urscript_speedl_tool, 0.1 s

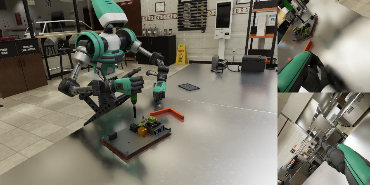R 8 233 886, 87 -5 48, 48 -10 -87, 0, tips 66 95 80, 22 46 77, 5 44 76, -11 41 75, -29 45 75. L 90 481 1186, 0 100 0, 37 0 93, 0, tips 18 -38 106, 19 -51 108, 7 -45 65, -10 -42 58, -22 -41 53. Base. Camera 484, -2 32 95, 100 6 0

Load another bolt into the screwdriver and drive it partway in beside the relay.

speedl(in_tool([0.010, -0.016, 0.061, 0.19, 0.02, 0.20]), a=5) # right
rq_move(255) # right
set_thumb([0.000, 0.000, 0.000]) # right
set_index([0.000, 0.000, 0.000]) # right
set_middle([0.000, 0.000, 0.000]) # right
set_ring([0.000, 0.000, 0.000]) # right
set_little([0.000, 0.000, 0.000]) # right
speedl(in_tool([-0.002, 0.000, -0.016, 0.04, -0.18, 0.05]), a=5) # left
rq_move(255) # left
set_thumb([0.000, 0.000, 0.000]) # left
set_index([0.000, 0.000, 0.000]) # left
set_middle([0.000, 0.000, 0.000]) # left
set_ring([0.000, 0.000, 0.000]) # left
set_little([0.000, 0.000, 0.000]) # left
set_base([0.000, 0.000, 0.00])
